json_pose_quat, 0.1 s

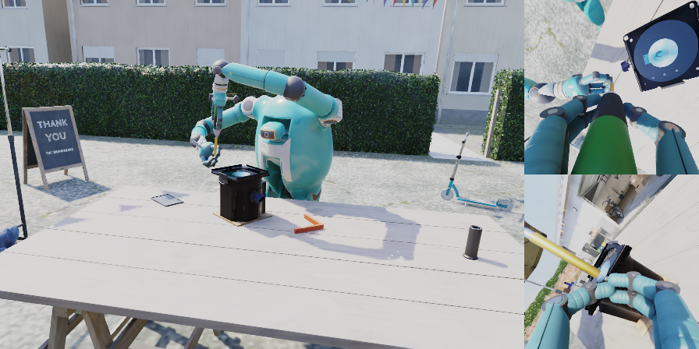R 418 -99 221, 33 92 -20, 50 -36 -79, 0, tips 0 -5 129, 12 4 130, -12 4 130. L 434 -71 383, -9 -21 -97, 55 81 -22, 26, tips 0 22 144, 12 -22 146, -12 -21 146. Base. Camera 1506 1073 587, -74 -62 -26, -64 76 3
{"right": {"position": [0.418, -0.099, 0.221], "rotation": [0.557, -0.768, -0.111, -0.296], "gripper": 0.000, "thumb": [0.000, -0.005, 0.129], "index": [0.012, 0.004, 0.130], "middle": [-0.012, 0.004, 0.130]}, "left": {"position": [0.434, -0.071, 0.383], "rotation": [0.015, -0.289, -0.951, 0.113], "gripper": 0.026, "thumb": [0.000, 0.022, 0.144], "index": [0.012, -0.022, 0.146], "middle": [-0.012, -0.021, 0.146]}, "base": [0.000, 0.000, 0.000]}

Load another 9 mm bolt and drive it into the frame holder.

{"right": {"rotation": [0.581, -0.747, -0.104, -0.305], "thumb": [0.000, -0.002, 0.127], "index": [0.012, 0.001, 0.129], "middle": [-0.012, 0.001, 0.129]}, "left": {"position": [0.434, -0.071, 0.384], "gripper": 0.011, "thumb": [0.000, 0.002, 0.136], "index": [0.012, -0.005, 0.139], "middle": [-0.012, -0.006, 0.140]}}
